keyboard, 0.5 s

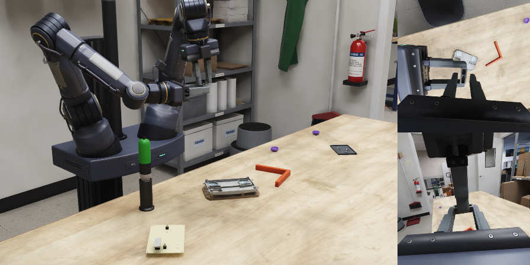R 10 298 1513, 90 0 44, 44 0 -90, 37. L 15 271 1514, 13 99 7, 89 -15 44, 24. Base. Camera 644, 0 28 96, 100 0 0

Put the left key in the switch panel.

R> x37 L> f4 w1 x24
